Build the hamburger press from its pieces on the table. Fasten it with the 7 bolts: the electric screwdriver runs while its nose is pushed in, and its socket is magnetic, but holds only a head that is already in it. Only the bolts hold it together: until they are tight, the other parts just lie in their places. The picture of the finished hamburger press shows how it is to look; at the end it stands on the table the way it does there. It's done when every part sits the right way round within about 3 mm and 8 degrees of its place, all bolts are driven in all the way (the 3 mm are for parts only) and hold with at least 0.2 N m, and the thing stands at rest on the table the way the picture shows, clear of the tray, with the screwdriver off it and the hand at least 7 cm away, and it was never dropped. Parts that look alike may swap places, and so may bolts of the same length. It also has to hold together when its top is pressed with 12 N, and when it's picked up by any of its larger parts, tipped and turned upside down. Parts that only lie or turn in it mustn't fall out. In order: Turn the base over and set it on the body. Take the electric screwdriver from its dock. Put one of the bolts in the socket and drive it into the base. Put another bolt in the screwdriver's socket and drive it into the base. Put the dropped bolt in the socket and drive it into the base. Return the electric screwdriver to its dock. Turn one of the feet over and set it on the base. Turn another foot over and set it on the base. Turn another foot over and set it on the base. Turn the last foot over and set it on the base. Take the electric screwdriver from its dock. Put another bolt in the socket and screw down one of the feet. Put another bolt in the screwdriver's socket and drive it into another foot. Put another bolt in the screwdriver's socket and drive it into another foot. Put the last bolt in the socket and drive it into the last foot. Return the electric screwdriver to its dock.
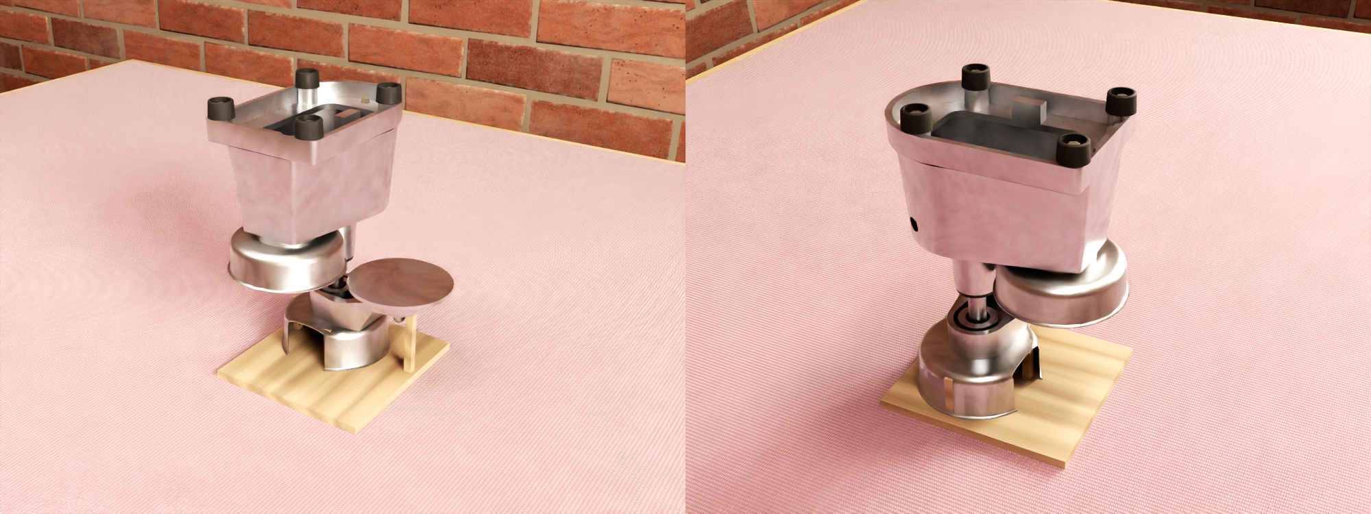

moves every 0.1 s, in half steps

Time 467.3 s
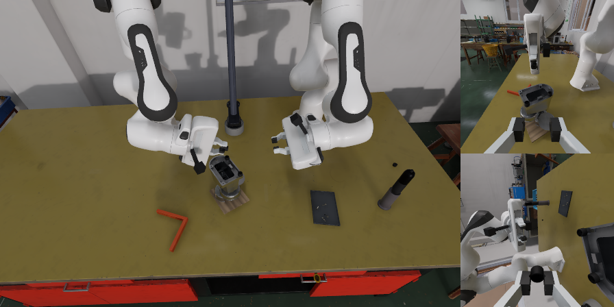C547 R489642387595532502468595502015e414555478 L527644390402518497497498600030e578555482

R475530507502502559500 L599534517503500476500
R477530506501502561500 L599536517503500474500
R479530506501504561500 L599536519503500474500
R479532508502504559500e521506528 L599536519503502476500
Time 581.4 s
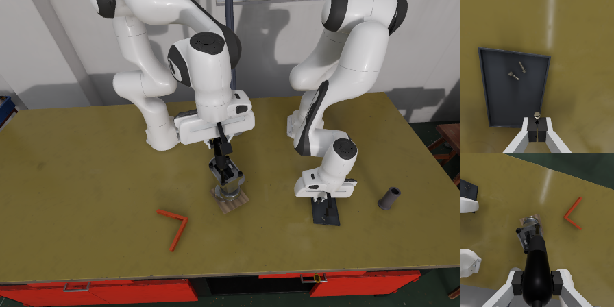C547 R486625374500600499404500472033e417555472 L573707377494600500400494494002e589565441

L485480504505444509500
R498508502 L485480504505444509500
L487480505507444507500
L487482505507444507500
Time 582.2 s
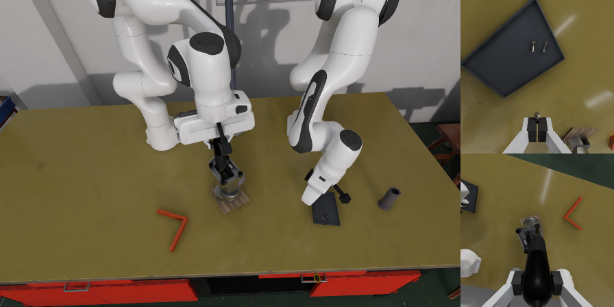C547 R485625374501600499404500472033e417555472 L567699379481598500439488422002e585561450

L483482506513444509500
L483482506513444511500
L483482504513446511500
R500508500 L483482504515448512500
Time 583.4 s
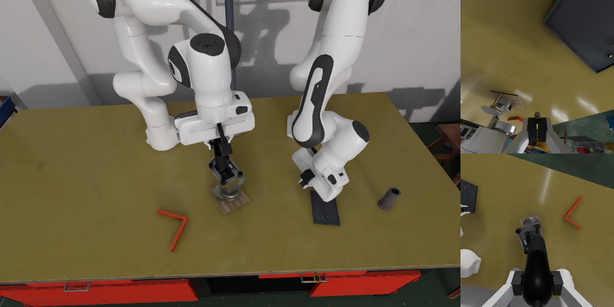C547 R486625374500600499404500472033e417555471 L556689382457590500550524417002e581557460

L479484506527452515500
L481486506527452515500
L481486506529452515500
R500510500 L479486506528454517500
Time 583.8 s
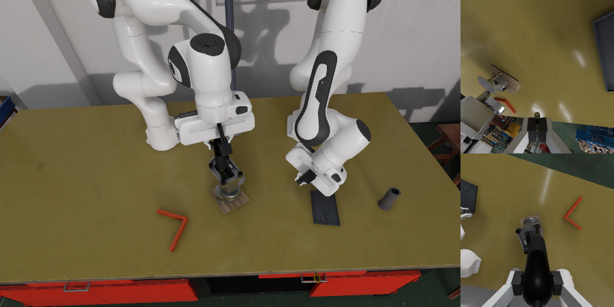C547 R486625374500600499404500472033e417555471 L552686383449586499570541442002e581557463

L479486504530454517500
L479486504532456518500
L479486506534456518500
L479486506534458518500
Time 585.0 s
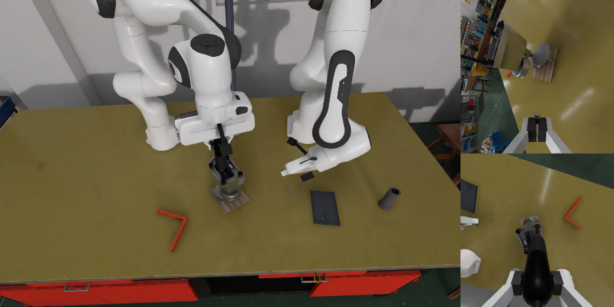C547 R486625374500600499404500472033e417555471 L538677387418557499545566560002e582557463

L475488505544474523500
L475488503546476525500
L475490505548478525500
L477490506547478527500
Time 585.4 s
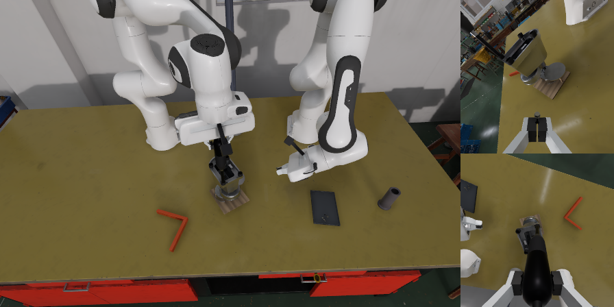C547 R486625374500600499404500472033e417555471 L533675388409542499521546586002e583557459

L475490503547480527500
L475492503547484527500
L474492503545488527500
L474494503540490524500
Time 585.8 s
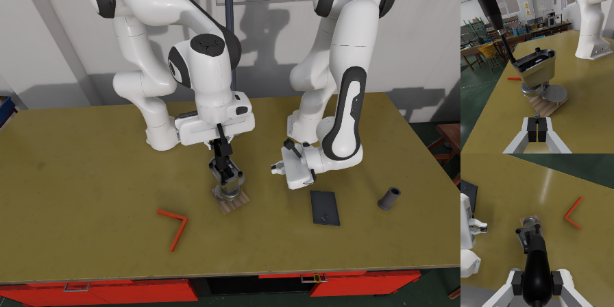C547 R486625374500600499404500472033e417555471 L528673389404527499505520598002e585559453

L472496501530492519500
L472500501521496512500
L476502501511498507500
L482502500
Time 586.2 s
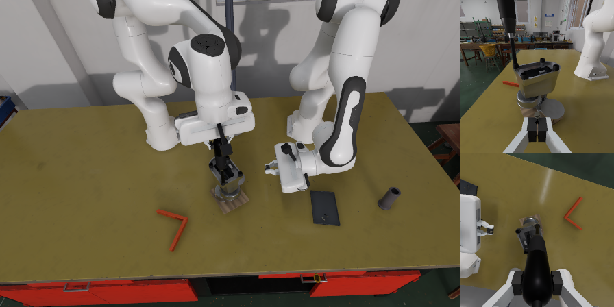C547 R486625374500600499404500472033e417555471 L522673389401515499499499600002e585561448

hold
L496500500
hold
hold
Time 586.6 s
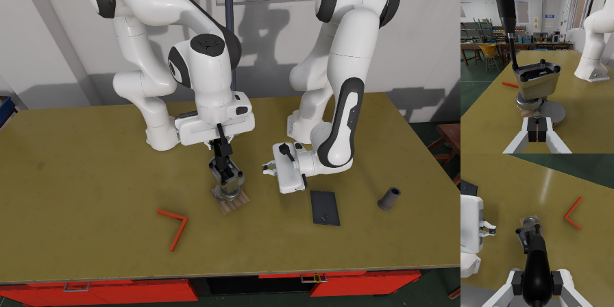C547 R486625374500600499404500472033e417555471 L521673389401514498498499600002e585562448

hold
L500500500500498500500
hold
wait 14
R500506502
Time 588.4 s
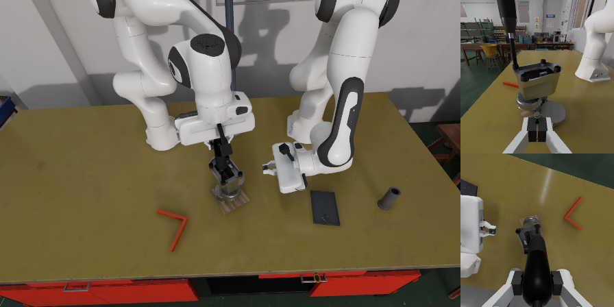C547 R486625374500600499404500472033e417555471 L520673389401514498497499600002e585561448

hold
R500502502
R500500500
R500494500
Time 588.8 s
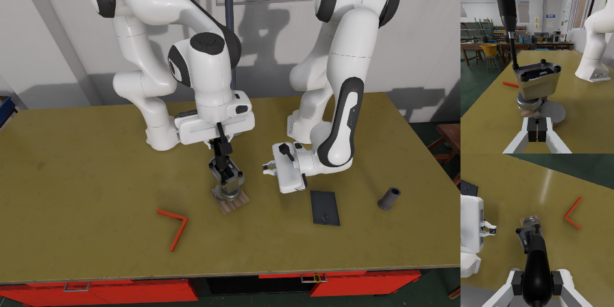C547 R486625374500600499404500472033e417555472 L520673389401514498497499600002e585561448

R500492500
R500482500
R500472500
R506462501
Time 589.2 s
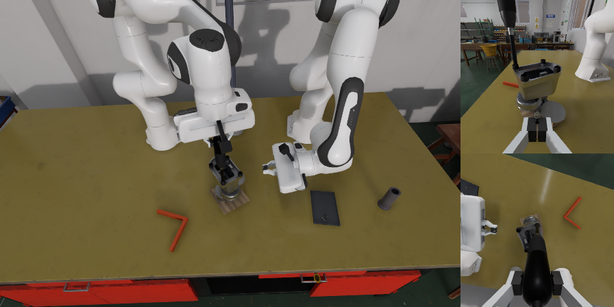C547 R486622374500600499404500472033e417555472 L520673389401514498497499600002e585561448

R512464503
R529466511
R550470518
R572478526
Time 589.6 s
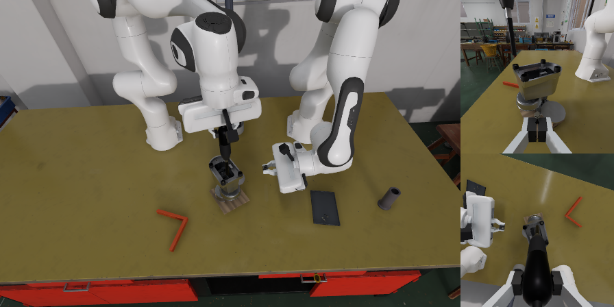C547 R490616375501600499404500472033e417556471 L520673389401514498497499600002e585561448

R583486533
R588494538
R588498540500498500500
R580506537
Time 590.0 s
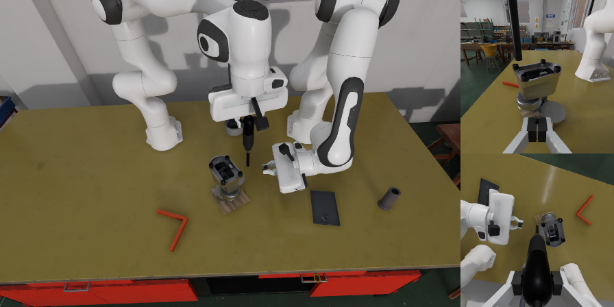C547 R507614382500600499404500472033e420557465 L520673389401515498497499600002e585561448

R573514532
R554520522
R533518514
R515512506
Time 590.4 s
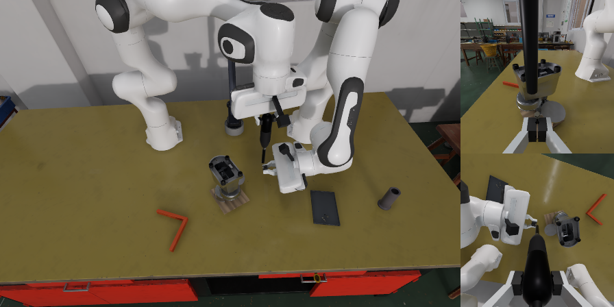C547 R521617388500600499404500472033e423559459 L520673389401515498497499600002e585561448

R506508503
hold
hold
hold
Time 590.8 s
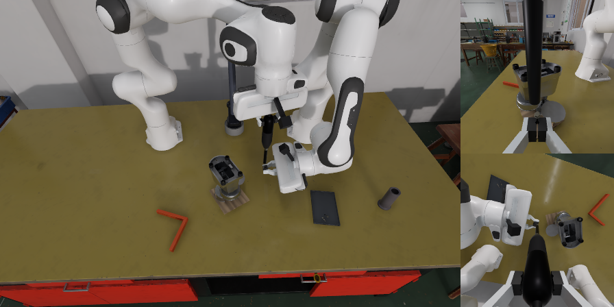C547 R522619389500600499404500472033e424559459 L521673389401514498497499600002e585561448

hold
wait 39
R500502500
R500506502
R498510502
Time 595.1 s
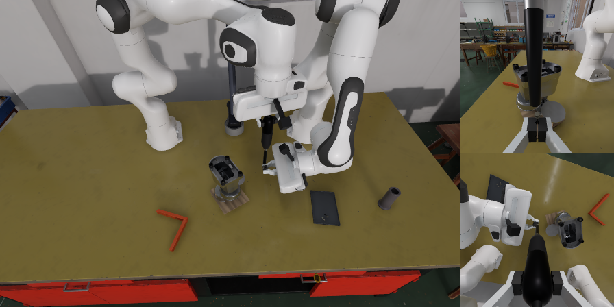C547 R521620389500600499404500472033e424559459 L520673389401514498497499600002e585561448

R498512504
R498514502
R498514502
R498510500
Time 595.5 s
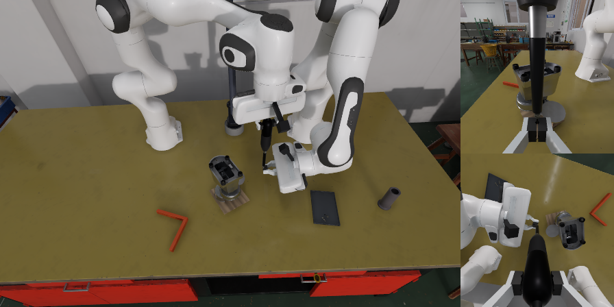C547 R521623389500600499404500472033e423558459 L520673389401514498497499600002e585561448

R500506500
hold
hold
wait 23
R500500500
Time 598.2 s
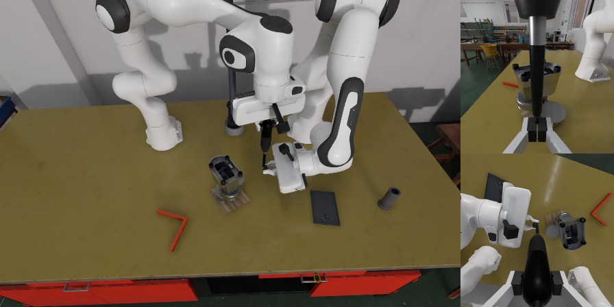C547 R521623389500600499404500472033e423559459 L520673389401514498497499600002e585561448

R500504500
R500508500
R498510500
R498510502
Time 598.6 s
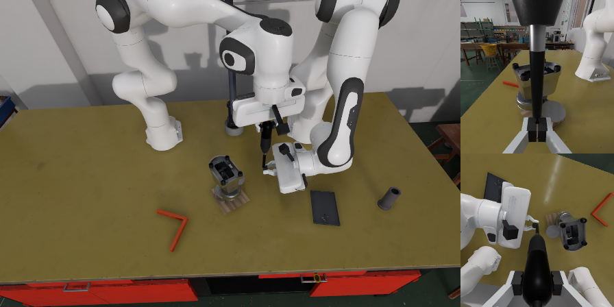C547 R521625389500600499404500472033e423559459 L521673389401515498497499600002e585561448

R500512502
R500512500
R500512500
hold
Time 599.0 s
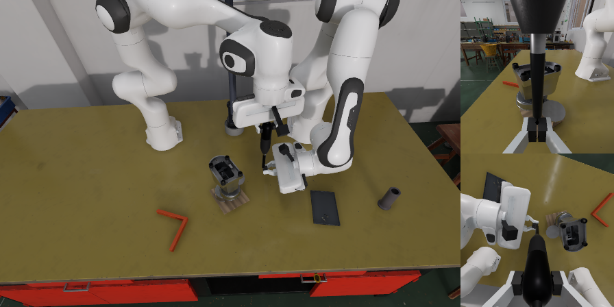C547 R521626389500600499404500472033e423559459 L521673389401515498498499600002e585562448

R500510500
R500506500 L500496500
hold
R500502502
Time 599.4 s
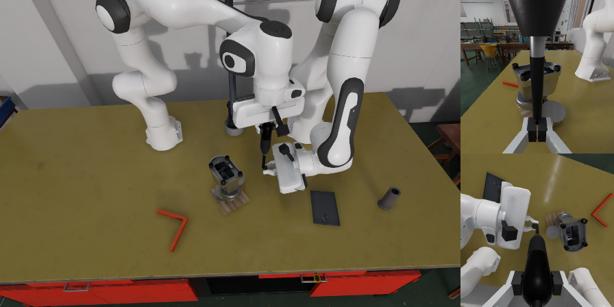C547 R521626389500600499404500472033e423559459 L521673389401515498498499600002e585562447

R500502502
R500498502
hold
R500500500
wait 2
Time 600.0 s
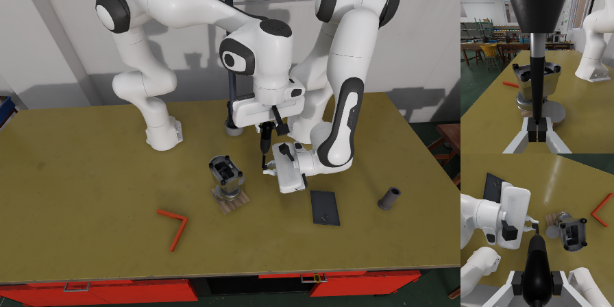C547 R521625389500600499404500472033e423559459 L520673389401514498498499600002e585561448

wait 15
R500504500
R500506500
R498508500
R498510500
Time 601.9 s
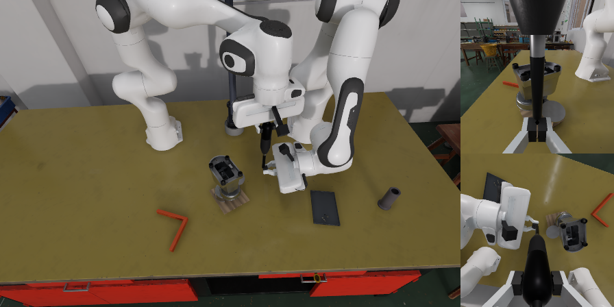C547 R521626389500600499404500472033e423559459 L521673389401515498497499600002e585562448

hold
hold
R500506502
hold
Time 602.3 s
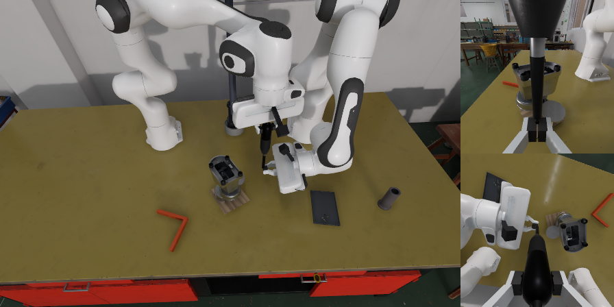C547 R521626389500600499404500472033e423559459 L521673389401515498498499600002e585562447

hold
R500506500
R500504500
R500502500
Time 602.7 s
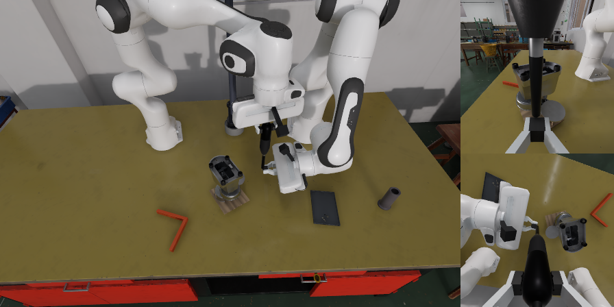C547 R521626389499600499404499472032e424559459 L521673389401515498498499600000e585562448

R502498500
R500498500500500500500 L500500500500500500500
hold
hold
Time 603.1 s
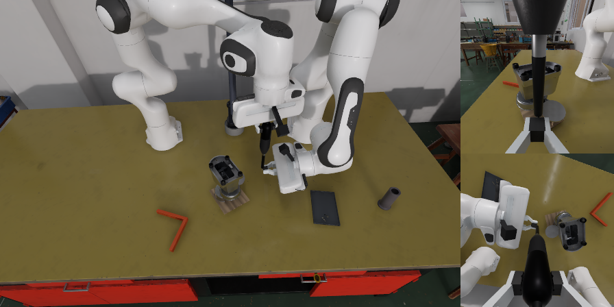C547 R521626389499600499404499472032e424559459 L521673389401515498498499600000e585562448

hold
hold
hold
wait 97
L500500500500500500514
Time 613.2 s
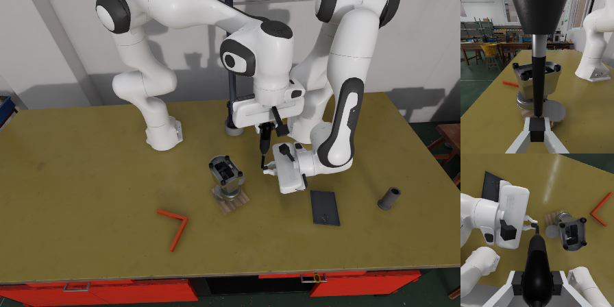C547 R521626389499600499404499472032e424559459 L521673389401515498498499600000e585562448

hold
hold
hold
hold
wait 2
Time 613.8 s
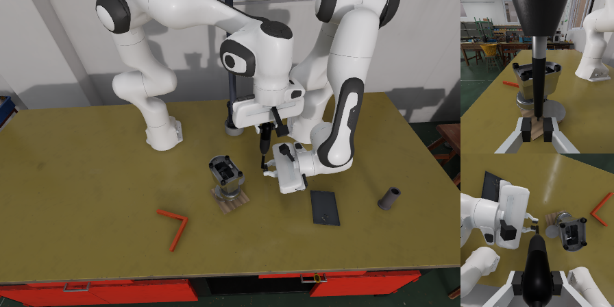C547 R521626389499600499404499472032e424559459 L521673389401515498498499600014e585562448

hold
L502498500
L508498501
R500492500 L516498500498500500500
R500484500 L528498499494502497500
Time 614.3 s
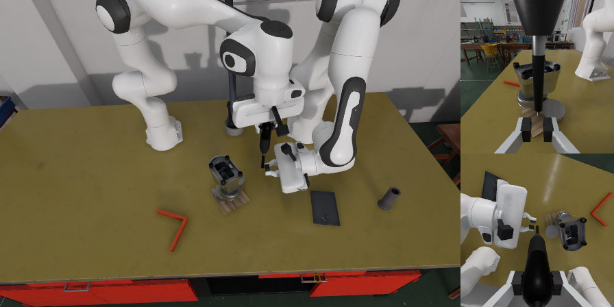C547 R521625389499600499404499472032e424559459 L523673389401515498498500600014e585561448

R498472502 L534498498487504495500
R492464503 L541502494475504489500
R477458508 L539506492464508484503
R456460515 L537510490454512479500
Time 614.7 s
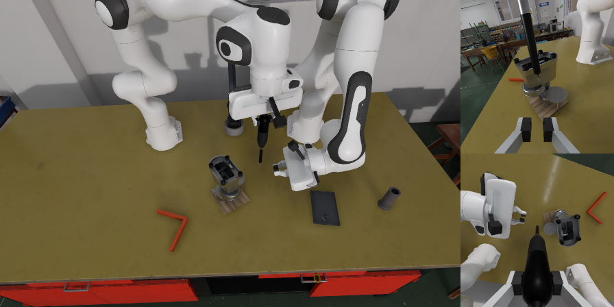C547 R518619390499600499404499472032e422558462 L530674388402522498502517599014e586560451

R435466523 L536512488450514476500
R418474531 L538516486450516476495
R410484534 L538516486450518476500
R410496534 L536516486450520474500
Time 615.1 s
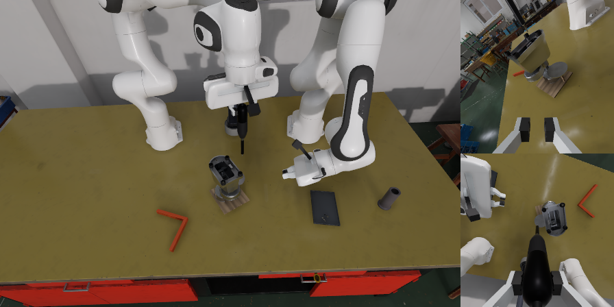C547 R500614397500600499404500471032e417555481 L539677385408539498521553582017e586559454

R420508529 L536514484450522474505
R439516523500500500500 L534516484452524475500
R460520514 L534518486454526477500
R481518508 L534518486454528477500
